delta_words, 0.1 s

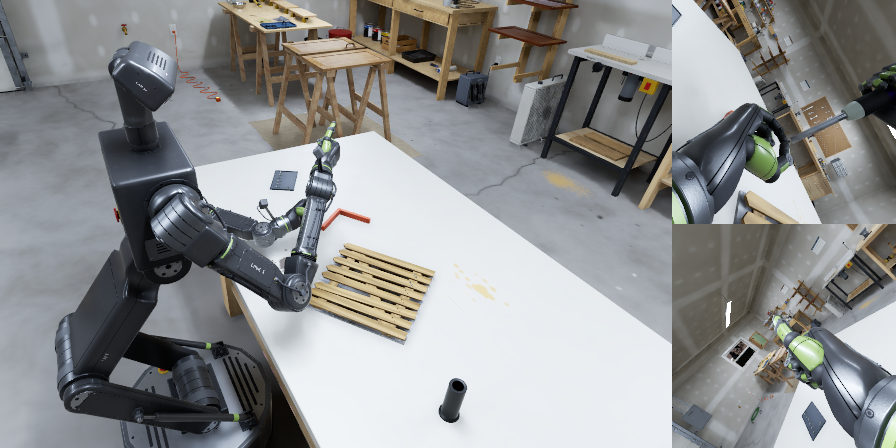R -42 586 1241, -55 -11 83, 83 -14 54, 0, tips 69 93 79, 22 38 70, 6 32 59, -11 29 57, -27 38 70. L 0 797 1191, 96 -25 -11, -11 -1 -99, 0, tips 18 -40 107, 20 -53 107, 7 -44 69, -10 -41 61, -21 -40 55. Base. Camera 942, 2 59 81, 100 -4 0

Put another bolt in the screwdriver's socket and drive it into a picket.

R right 0 tipaway 0 open 1t496502500i501501495m500504497r499502497l500501498 L right 0 open 1t500499500i500501499m500500500l501500499 B500500500
